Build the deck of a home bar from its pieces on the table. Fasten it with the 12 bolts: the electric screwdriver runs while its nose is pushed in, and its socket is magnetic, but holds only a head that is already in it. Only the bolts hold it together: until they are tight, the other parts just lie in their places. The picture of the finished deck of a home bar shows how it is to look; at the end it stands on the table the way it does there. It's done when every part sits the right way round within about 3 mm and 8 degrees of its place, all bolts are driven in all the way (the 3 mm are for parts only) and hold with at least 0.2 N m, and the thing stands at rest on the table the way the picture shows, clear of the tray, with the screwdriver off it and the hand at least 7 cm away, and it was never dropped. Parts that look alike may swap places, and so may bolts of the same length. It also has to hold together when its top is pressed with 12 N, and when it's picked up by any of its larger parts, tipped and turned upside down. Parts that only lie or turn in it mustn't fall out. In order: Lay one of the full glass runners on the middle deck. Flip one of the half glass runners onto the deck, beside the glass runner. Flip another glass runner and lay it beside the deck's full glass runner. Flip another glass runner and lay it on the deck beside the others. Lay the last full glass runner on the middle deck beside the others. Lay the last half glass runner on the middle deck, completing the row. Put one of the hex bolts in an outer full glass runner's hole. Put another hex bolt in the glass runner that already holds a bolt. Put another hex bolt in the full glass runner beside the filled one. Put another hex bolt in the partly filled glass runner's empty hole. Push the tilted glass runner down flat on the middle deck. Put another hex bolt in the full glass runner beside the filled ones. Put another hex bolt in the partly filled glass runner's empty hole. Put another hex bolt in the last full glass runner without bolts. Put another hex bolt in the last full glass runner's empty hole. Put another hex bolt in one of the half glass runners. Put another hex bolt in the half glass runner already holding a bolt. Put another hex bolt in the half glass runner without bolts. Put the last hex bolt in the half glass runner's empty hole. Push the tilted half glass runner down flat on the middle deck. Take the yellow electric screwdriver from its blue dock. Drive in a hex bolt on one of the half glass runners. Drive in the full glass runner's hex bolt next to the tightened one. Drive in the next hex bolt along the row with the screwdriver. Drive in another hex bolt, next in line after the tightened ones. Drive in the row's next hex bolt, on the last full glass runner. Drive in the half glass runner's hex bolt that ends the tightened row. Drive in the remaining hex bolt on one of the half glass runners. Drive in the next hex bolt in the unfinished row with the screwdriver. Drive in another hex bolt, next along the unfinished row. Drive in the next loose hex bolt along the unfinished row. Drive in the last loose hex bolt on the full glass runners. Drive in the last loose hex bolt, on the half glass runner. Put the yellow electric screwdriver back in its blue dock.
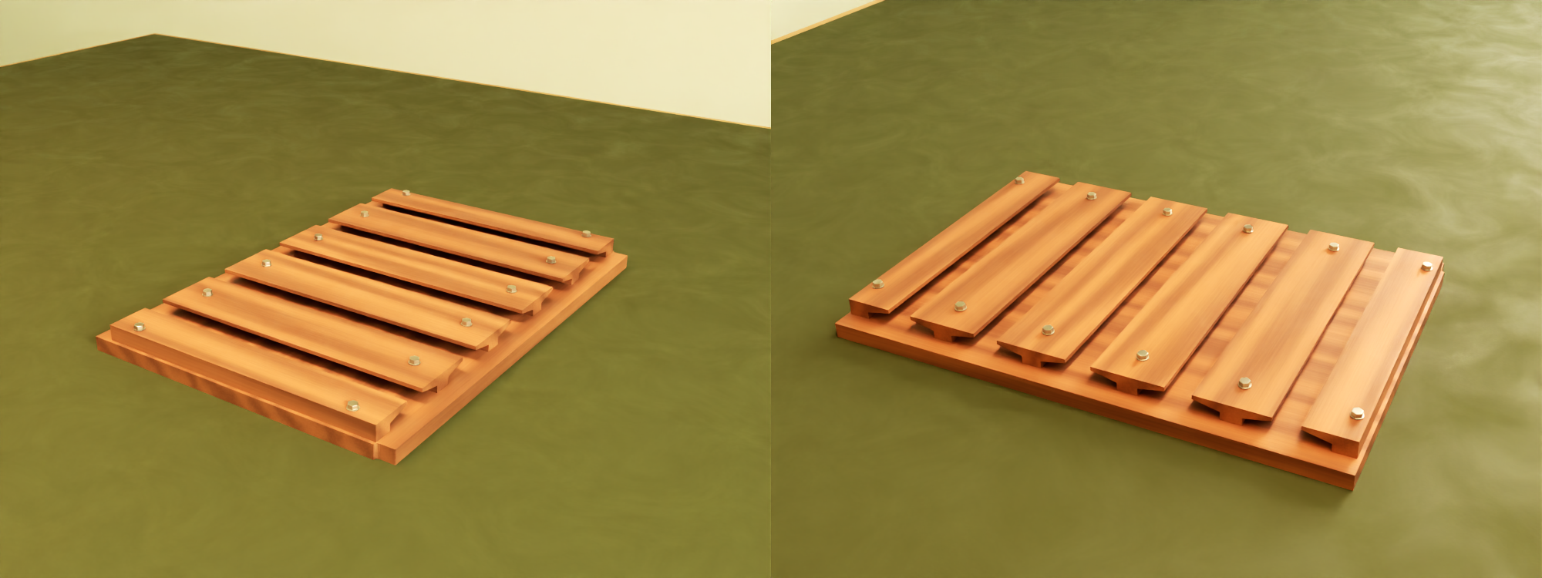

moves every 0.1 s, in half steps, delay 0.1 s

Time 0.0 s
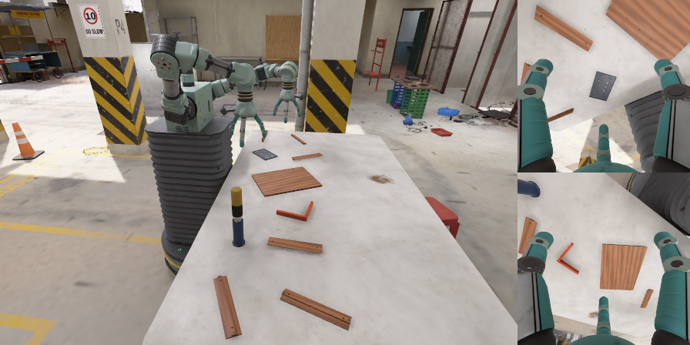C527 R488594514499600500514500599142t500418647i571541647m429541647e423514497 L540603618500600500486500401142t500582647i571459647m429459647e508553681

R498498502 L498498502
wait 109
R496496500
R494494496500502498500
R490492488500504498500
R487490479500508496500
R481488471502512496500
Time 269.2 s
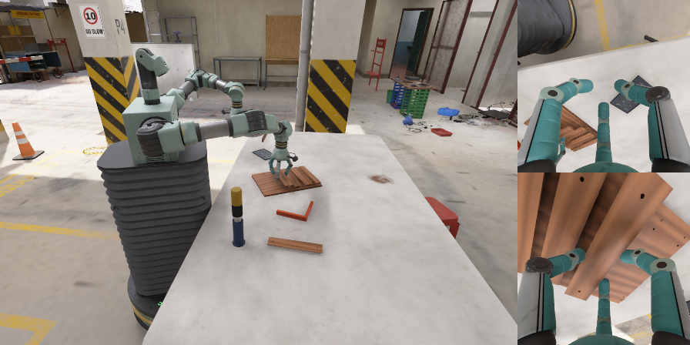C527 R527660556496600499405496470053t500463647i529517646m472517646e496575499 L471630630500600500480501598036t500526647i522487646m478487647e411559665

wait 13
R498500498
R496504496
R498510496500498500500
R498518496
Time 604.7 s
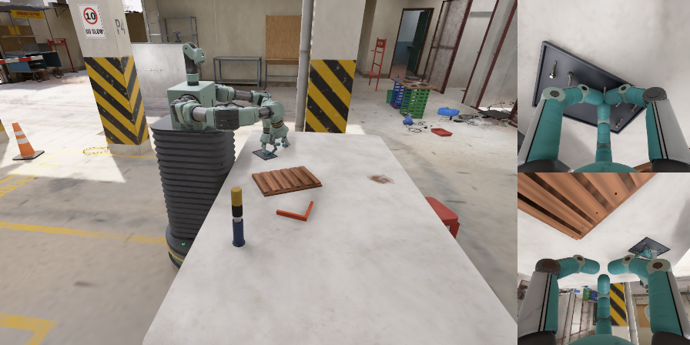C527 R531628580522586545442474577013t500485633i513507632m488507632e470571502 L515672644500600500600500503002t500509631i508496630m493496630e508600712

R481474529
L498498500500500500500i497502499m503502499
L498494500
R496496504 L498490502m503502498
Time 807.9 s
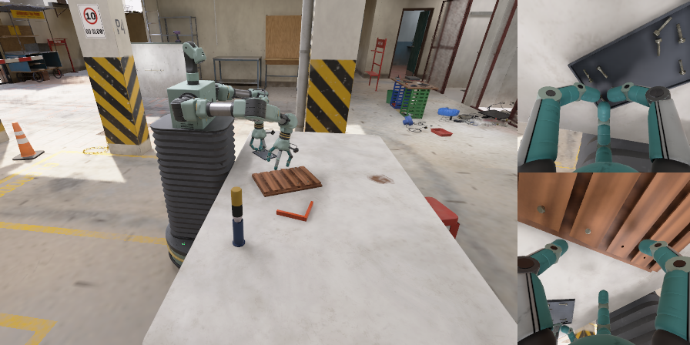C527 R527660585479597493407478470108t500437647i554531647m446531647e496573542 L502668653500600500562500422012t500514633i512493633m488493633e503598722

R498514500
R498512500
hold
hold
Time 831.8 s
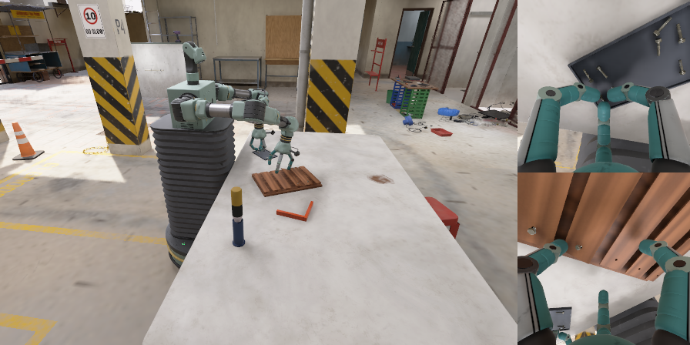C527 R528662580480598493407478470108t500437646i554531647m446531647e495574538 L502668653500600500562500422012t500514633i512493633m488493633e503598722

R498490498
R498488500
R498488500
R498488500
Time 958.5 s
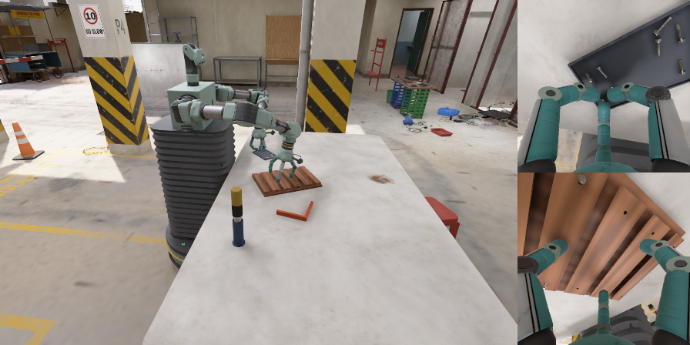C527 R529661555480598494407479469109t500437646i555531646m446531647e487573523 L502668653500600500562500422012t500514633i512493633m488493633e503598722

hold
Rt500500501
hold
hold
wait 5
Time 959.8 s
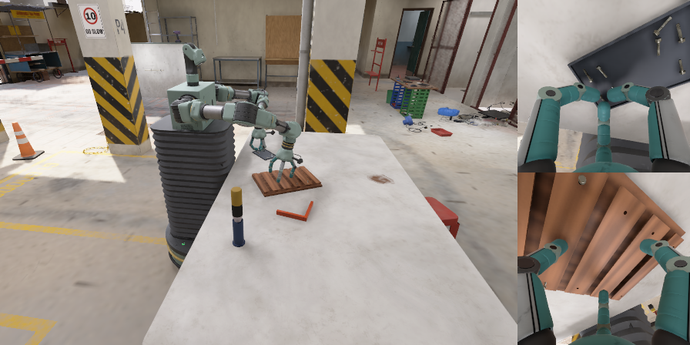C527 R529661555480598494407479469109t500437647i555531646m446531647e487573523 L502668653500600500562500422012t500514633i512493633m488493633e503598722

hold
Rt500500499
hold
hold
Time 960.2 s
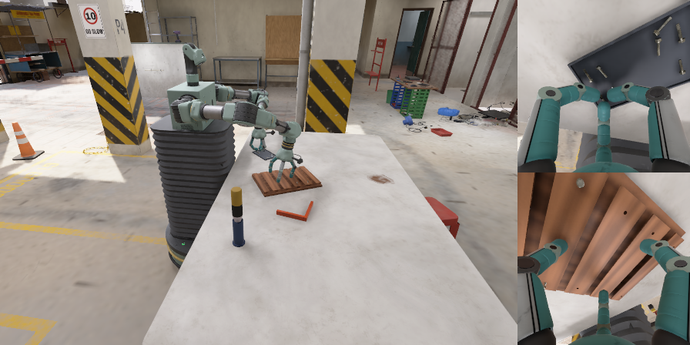C527 R529661555480598494407479469110t500437647i555531646m446531647e487573523 L502668653500600500562500422012t500514633i512493633m488493633e503598722

hold
Rt500500501
hold
hold
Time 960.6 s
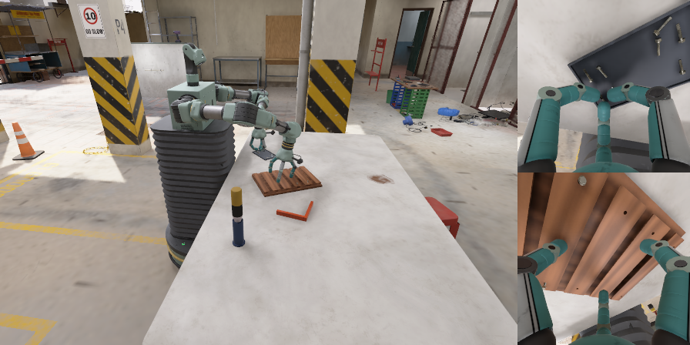C527 R529661555480598494407479469110t500437646i555531646m446531647e487573523 L502668653500600500562500422012t500514633i512493633m488493633e503598722

R498500500
hold
hold
R498498498
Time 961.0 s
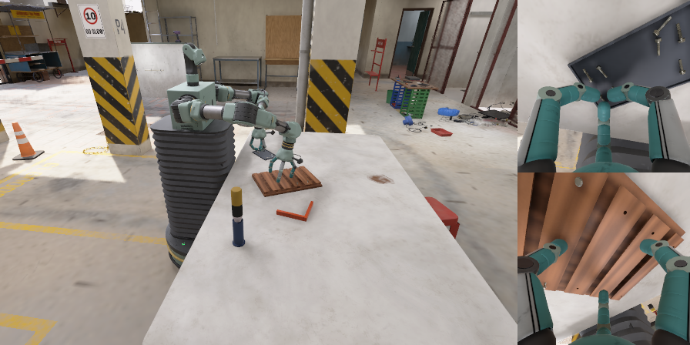C527 R529661555480598494407479469110t500437647i555531646m446531647e487573523 L502668653500600500562500422012t500514633i512493633m488493633e503598722

hold
R498496498
R498494498
R498492498
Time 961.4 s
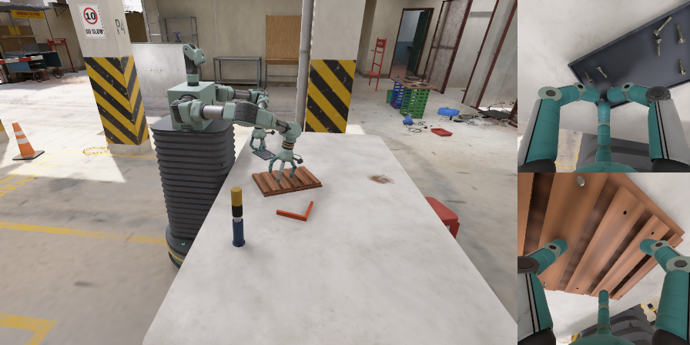C527 R529661555480598494407479469110t500437647i555531646m446531647e487573523 L502668653500600500562500422012t500514633i512493633m488493633e503598722

R498490500
R500490500
R500488502
R498486502
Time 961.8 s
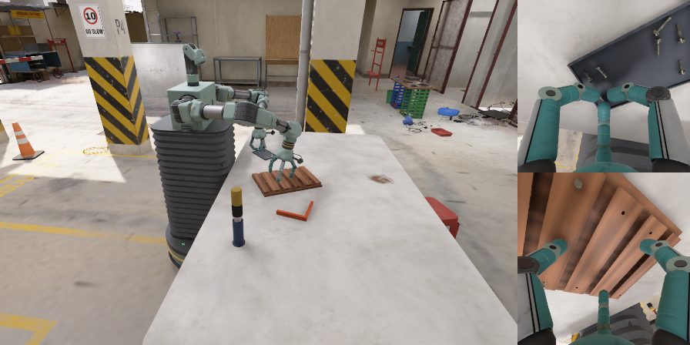C527 R529660554479598493407478469110t500437647i555531646m446531647e487572523 L502668653500600500562500422012t500514633i512493633m488493633e503598722

R498482502
R496480500t500501500i499500500m501500500
R498476500t500504500i495497500m504498500
R502474502500500498500t500510500i487493500m512493500
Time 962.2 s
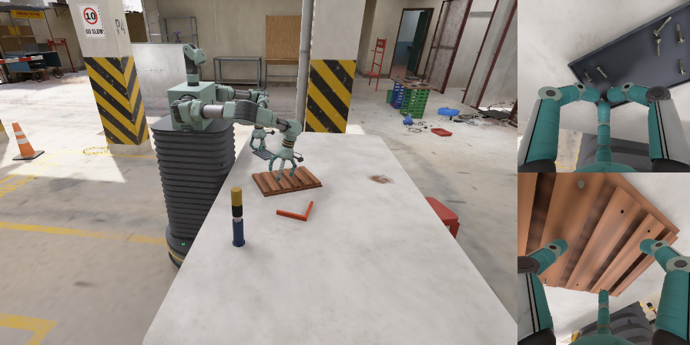C527 R529658555479598493407478469110t500437647i555531646m446531647e487571523 L502668653500600500562500422012t500514633i512493633m488493633e503598722

R516474511502500492500t500521499i473485498m526485498
R531474521507500484500t500530496i464479492m535480492
R545472530509500476500t500532493i464479487m536479487
R555470534509500474500t500535488i465480481m535480481
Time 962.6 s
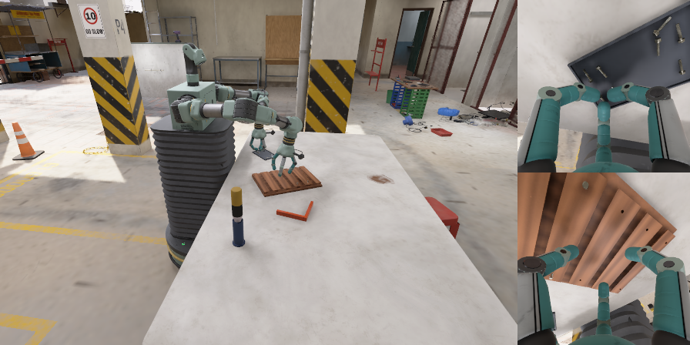C527 R531655556482598494407481469058t500458646i530517645m469518645e487569523 L502668653500600500562500422012t500514633i512493633m488493633e503598722

R555472532509500474500t500493503i515509506m486508506
R551476528507500476500t500482507
R535482519505500482500
hold
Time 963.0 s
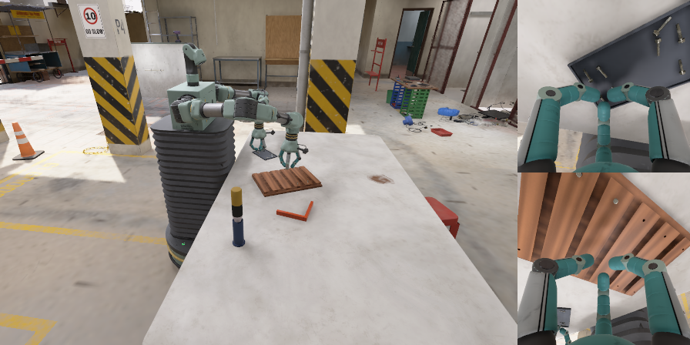C527 R540651561495600499405494469037t500470645i521513644m478512644e487568524 L502668653500600500562500422012t500514633i512493633m488493633e503598722

Rt500499499i504502501
R500496502
Rt500499499
hold
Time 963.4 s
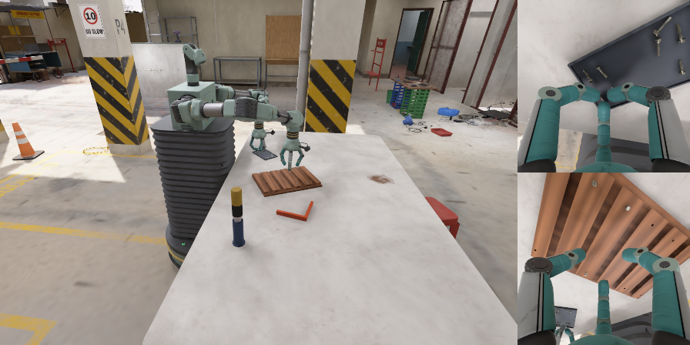C527 R542650562499600500405499469059t500463646i533519647m467519647e487568524 L502668653500600500562500422012t500514633i512493633m488493633e503598722

R498498500
hold
hold
hold
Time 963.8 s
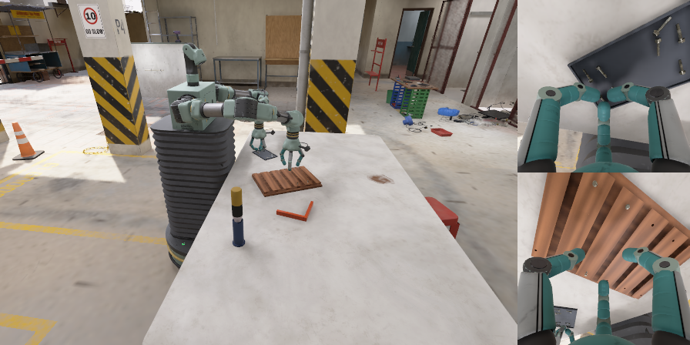C527 R542650562499600500405499469060t500462646i533519647m467519647e487568524 L502668653500600500562500422012t500514633i512493633m488493633e503598722

hold
hold
hold
hold
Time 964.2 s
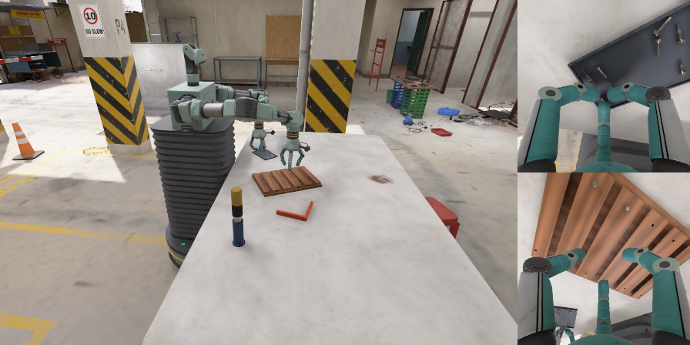C527 R542650562499600500405499469060t500462646i533519647m467519647e487568524 L502668653500600500562500422012t500514633i512493633m488493633e503598722

hold
hold
hold
hold
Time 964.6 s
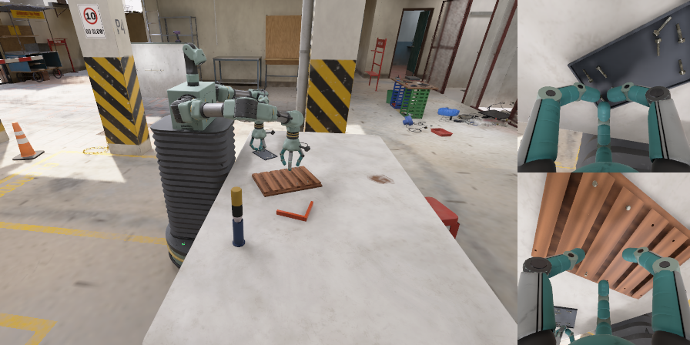C527 R542650562499600500405499469060t500462646i533519647m467519647e487568524 L502668653500600500562500422012t500514633i512493633m488493633e503598722

hold
hold
hold
hold
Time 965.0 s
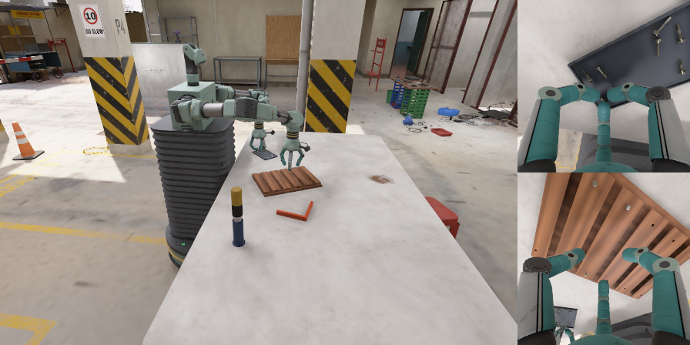C527 R542650562499600500405499469060t500462646i533519647m467519647e487568524 L502668653500600500562500422012t500514633i512493633m488493633e503598722

hold
hold
hold
hold
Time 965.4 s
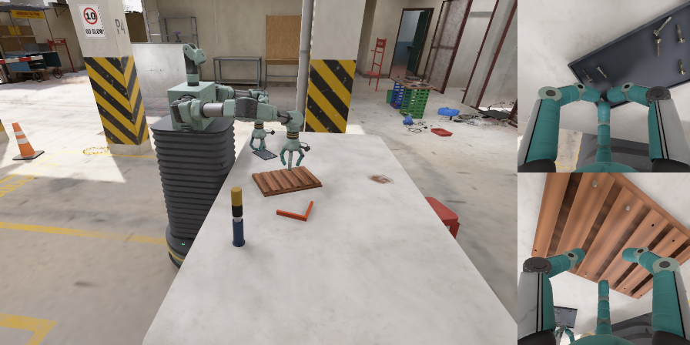C527 R542650562499600500405499469060t500462646i533519647m467519647e487568524 L502668653500600500562500422012t500514633i512493633m488493633e503598722

hold
hold
hold
hold
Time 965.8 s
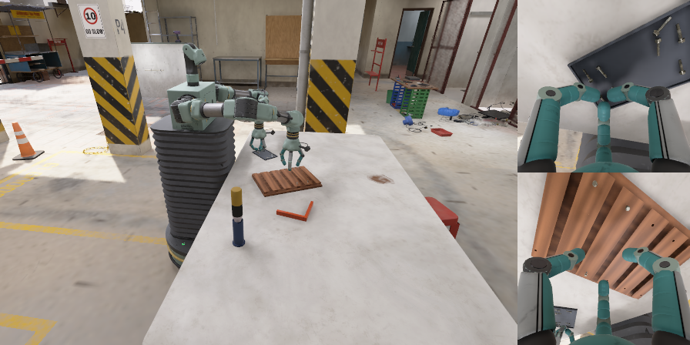C527 R542650562499600500405499469060t500462646i533519647m467519647e487568524 L502668653500600500562500422012t500514633i512493633m488493633e503598722

hold
hold
hold
hold
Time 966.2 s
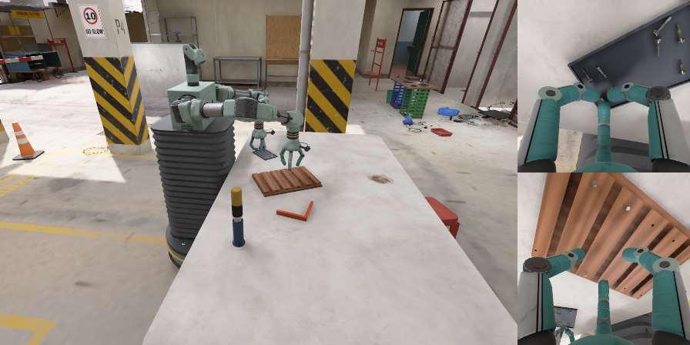C527 R542650562499600500405499469060t500462646i533519647m467519647e487568524 L502668653500600500562500422012t500514633i512493633m488493633e503598722

hold
hold
hold
hold
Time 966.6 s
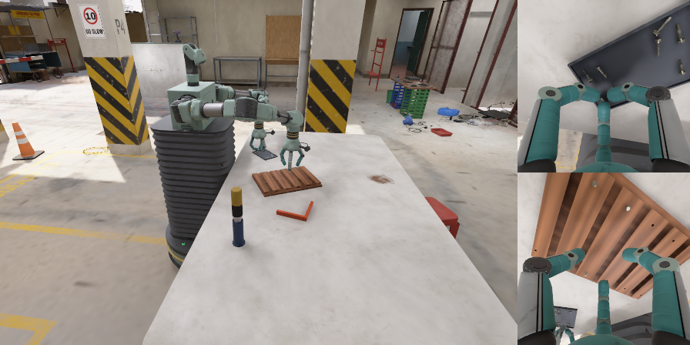C527 R542650562499600500405499469060t500462646i533519647m467519647e487568524 L502668653500600500562500422012t500514633i512493633m488493633e503598722

hold
hold
hold
hold
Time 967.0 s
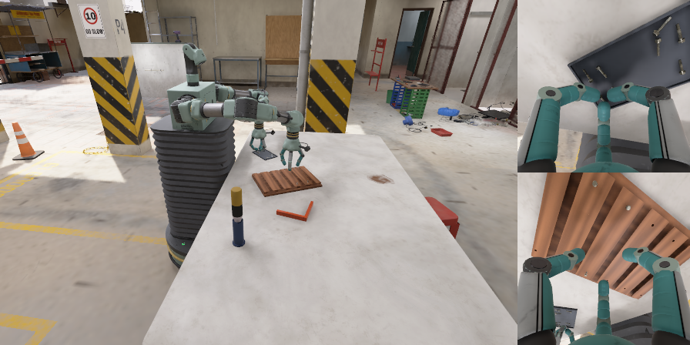C527 R542650562499600500405499469060t500462646i533519647m467519647e487568524 L502668653500600500562500422012t500514633i512493633m488493633e503598722

hold
hold
hold
hold
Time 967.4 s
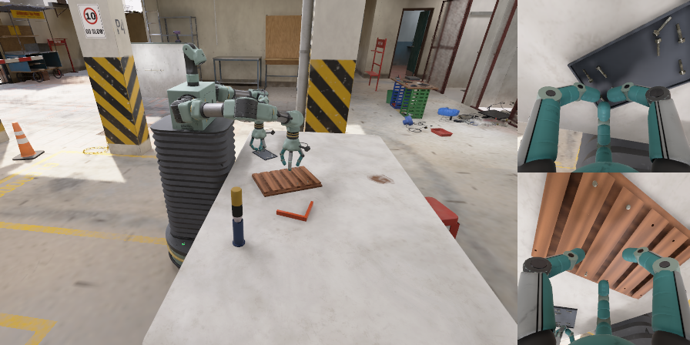C527 R542650562499600500405499469060t500462646i533519647m467519647e487568524 L502668653500600500562500422012t500514633i512493633m488493633e503598722

hold
hold
hold
hold
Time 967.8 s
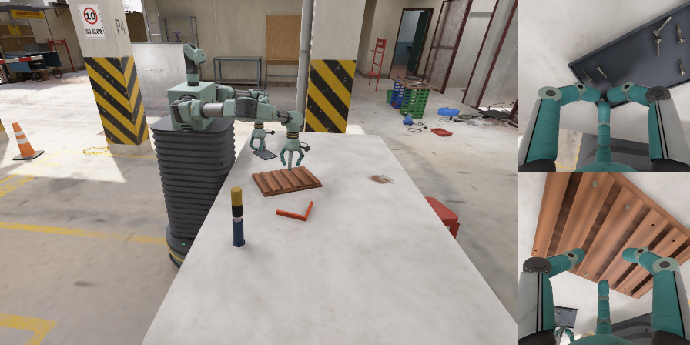C527 R542650562499600500405499469060t500462646i533519647m467519647e487568524 L502668653500600500562500422012t500514633i512493633m488493633e503598722

hold
hold
hold
hold
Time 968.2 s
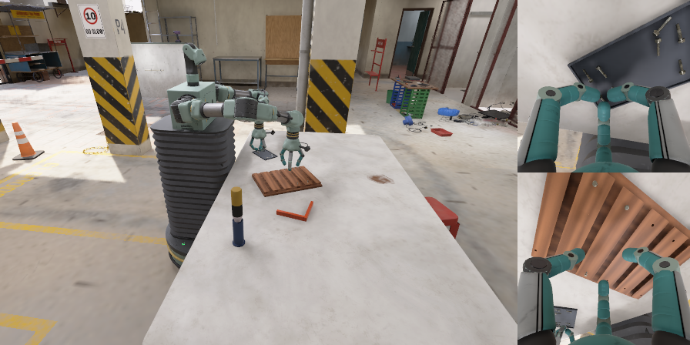C527 R542650562499600500405499469060t500462646i533519647m467519647e487568524 L502668653500600500562500422012t500514633i512493633m488493633e503598722

hold
hold
hold
hold
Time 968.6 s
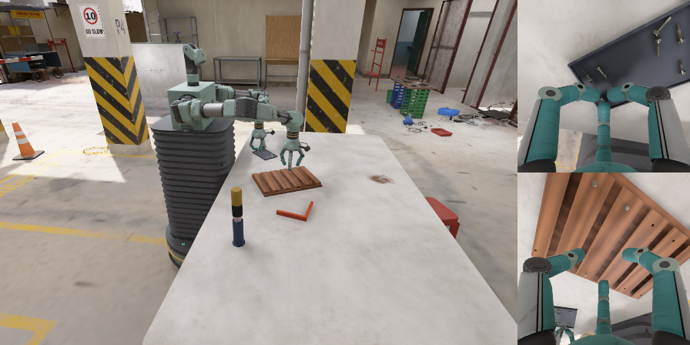C527 R542650562499600500405499469060t500462646i533519647m467519647e487568524 L502668653500600500562500422012t500514633i512493633m488493633e503598722

hold
hold
hold
hold
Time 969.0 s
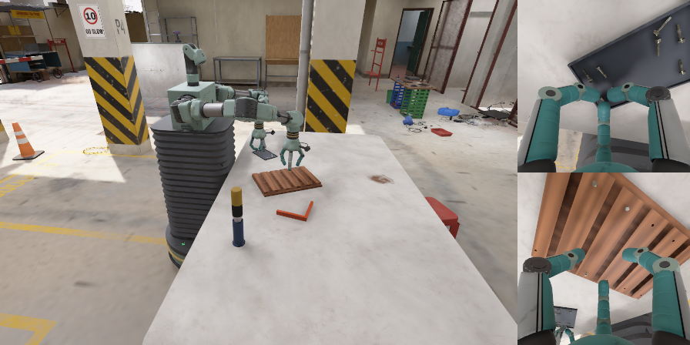C527 R542650562499600500405499469060t500462646i533519647m467519647e487568524 L502668653500600500562500422012t500514633i512493633m488493633e503598722

hold
hold
hold
hold
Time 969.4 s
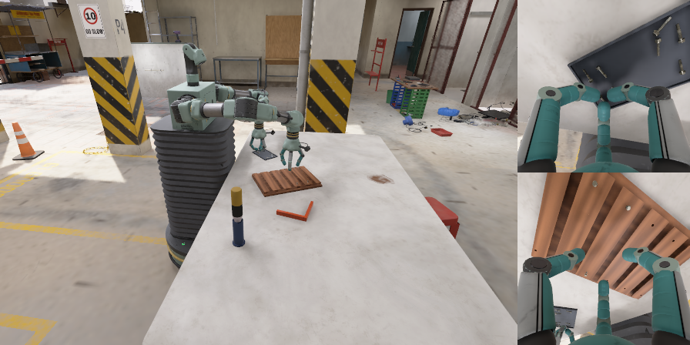C527 R542650562499600500405499469060t500462646i533519647m467519647e487568524 L502668653500600500562500422012t500514633i512493633m488493633e503598722

hold
hold
hold
hold
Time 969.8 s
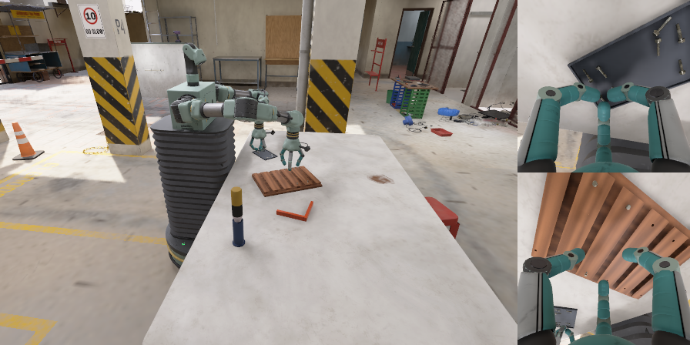C527 R542650562499600500405499469060t500462646i533519647m467519647e487568524 L502668653500600500562500422012t500514633i512493633m488493633e503598722

hold
hold
hold
hold
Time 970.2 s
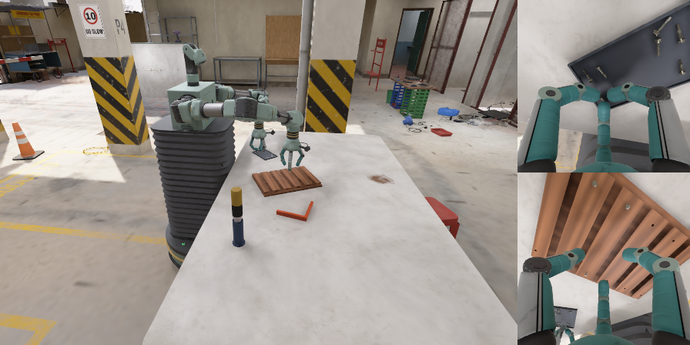C527 R542650562499600500405499469060t500462646i533519647m467519647e487568524 L502668653500600500562500422012t500514633i512493633m488493633e503598722

hold
hold
hold
hold
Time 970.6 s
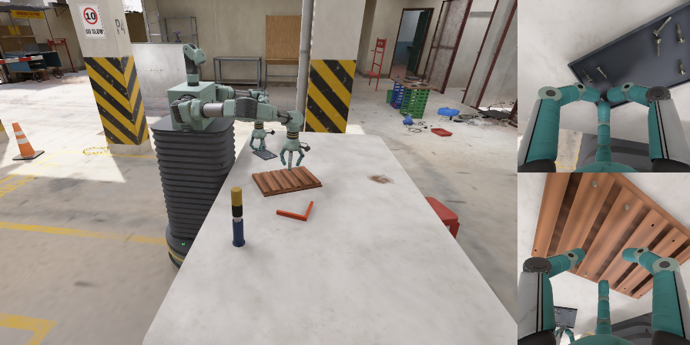C527 R542650562499600500405499469060t500462646i533519647m467519647e487568524 L502668653500600500562500422012t500514633i512493633m488493633e503598722

hold
hold
hold
hold
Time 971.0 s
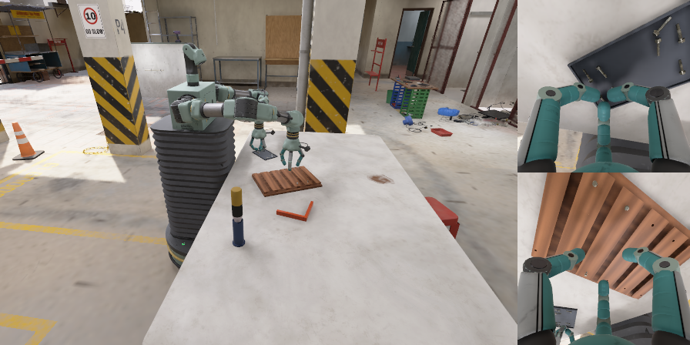C527 R542650562499600500405499469060t500462646i533519647m467519647e487568524 L502668653500600500562500422012t500514633i512493633m488493633e503598722

hold
hold
hold
hold
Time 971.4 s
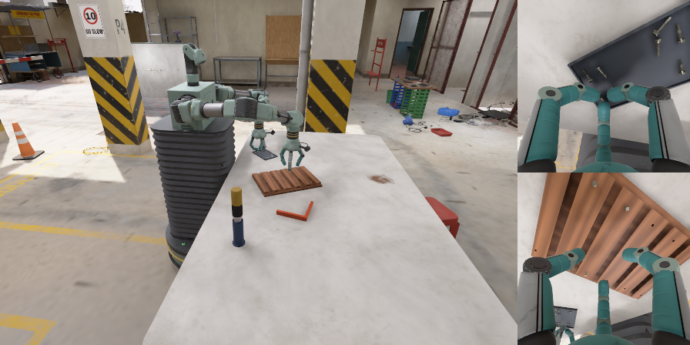C527 R542650562499600500405499469060t500462646i533519647m467519647e487568524 L502668653500600500562500422012t500514633i512493633m488493633e503598722

hold
hold
hold
hold
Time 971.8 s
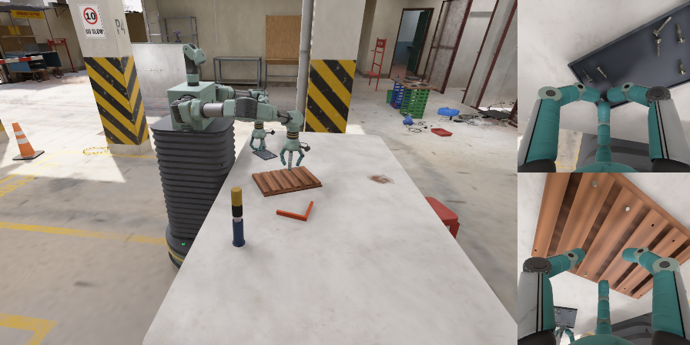C527 R542650562499600500405499469060t500462646i533519647m467519647e487568524 L502668653500600500562500422012t500514633i512493633m488493633e503598722

hold
hold
hold
hold
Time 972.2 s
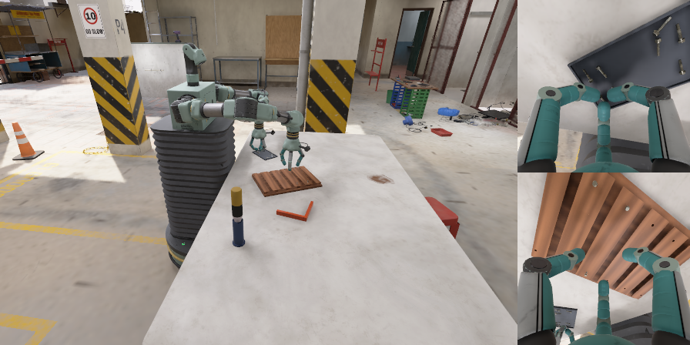C527 R542650562499600500405499469060t500462646i533519647m467519647e487568524 L502668653500600500562500422012t500514633i512493633m488493633e503598722

hold
hold
hold
hold
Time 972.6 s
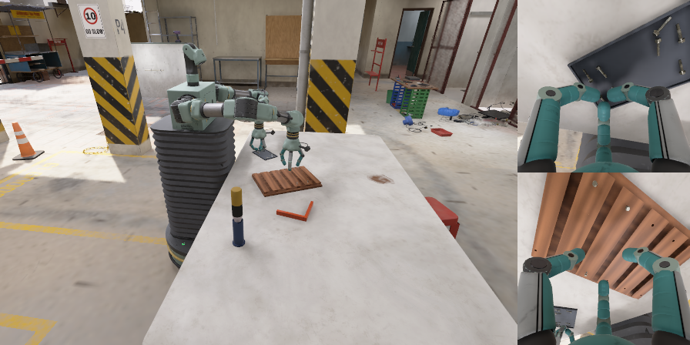C527 R542650562499600500405499469060t500462646i533519647m467519647e487568524 L502668653500600500562500422012t500514633i512493633m488493633e503598722

hold
hold
Rt500496502i504502501m496503501
Rt500483504i515509503m485509503
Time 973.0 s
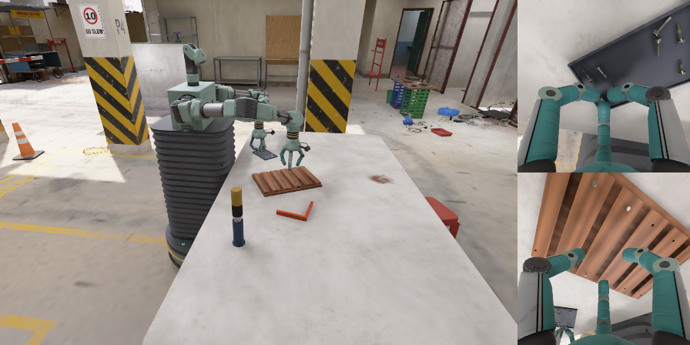C527 R542650562499600500405499469060t500462646i533519647m467519647e487568524 L502668653500600500562500422012t500514633i512493633m488493633e503598722

Rt500471503i528516502m472516502
Rt500465499i532519499m468518499
Rt500472497i524514497m476514497
Rt500484497
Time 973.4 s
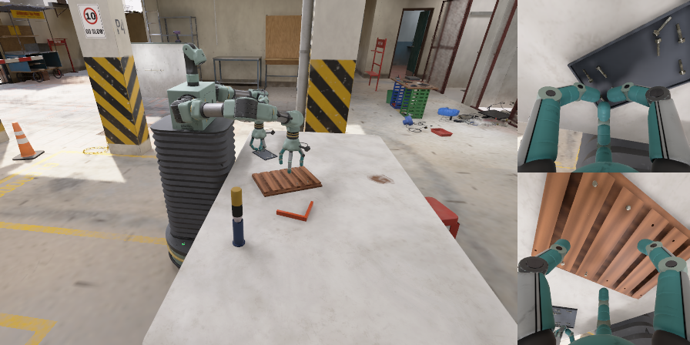C527 R542650562499600500405499469118t500433650i558534650m442533650e487568524 L502668653500600500562500422012t500514633i512493633m488493633e503598722

Rt500493498
hold
Rt500500499
Rt500501500
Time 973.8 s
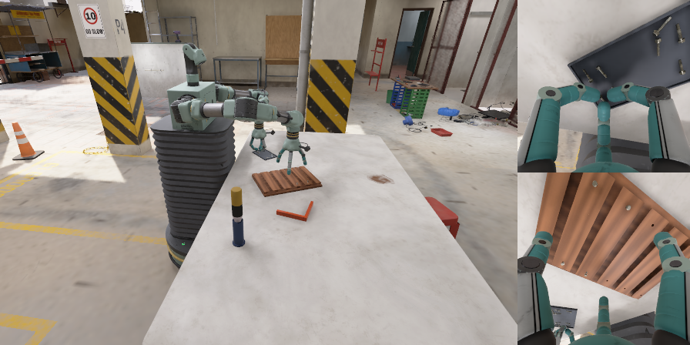C527 R542650562499600500405499469142t500417647i570541647m430541647e487568524 L502668653500600500562500422012t500514633i512493633m488493633e503598722

hold
hold
hold
hold
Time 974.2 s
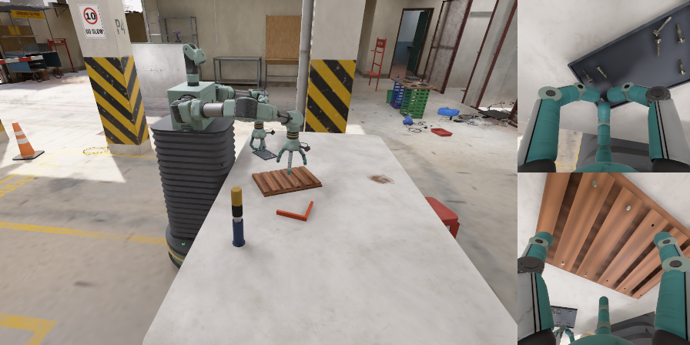C527 R542650562499600500405499469142t500418647i571541647m430541647e487568524 L502668653500600500562500422012t500514633i512493633m488493633e503598722

hold
hold
hold
hold
